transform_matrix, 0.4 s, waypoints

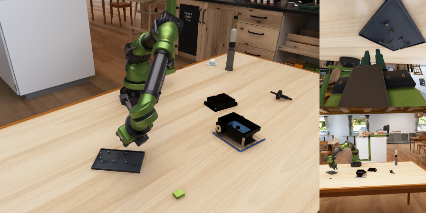R 278 -254 47, -61 18 -77, -4 -98 -19, 19. Camera 875 -647 553, -66 58 -48, 66 75 0
matrix: 0.793 -0.044 -0.608 0.278 0.083 -0.980 0.179 -0.254 -0.604 -0.193 -0.773 0.047; gripper: 0.019

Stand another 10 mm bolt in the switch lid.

matrix: 0.698 -0.184 -0.692 0.246 -0.127 -0.983 0.132 -0.311 -0.705 -0.004 -0.710 0.030
